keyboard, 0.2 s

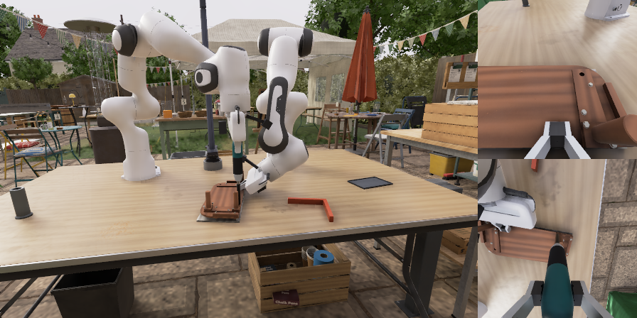R -10 154 747, 1 100 0, 8 0 -100, 31. L 0 346 916, -85 52 8, 10 1 99, 0. Camera 380, -1 25 97, 100 3 0

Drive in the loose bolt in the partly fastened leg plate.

R> x10
